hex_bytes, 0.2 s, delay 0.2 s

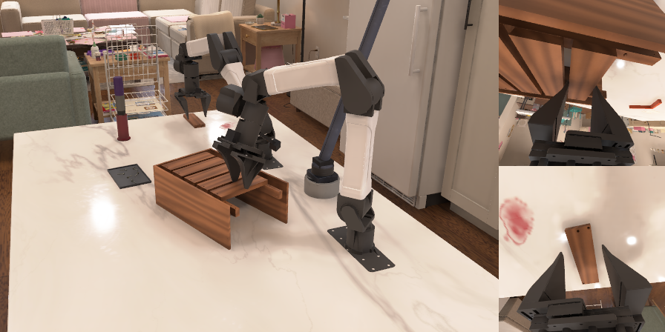R -204 644 1994, 0 100 0, -92 0 -39, 67. L -20 564 1214, -36 88 -31, 65 0 -76, 42. Camera 1443, 0 40 92, 100 0 0

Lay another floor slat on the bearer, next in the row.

8008008008008008001848028407FF7C77F681C467
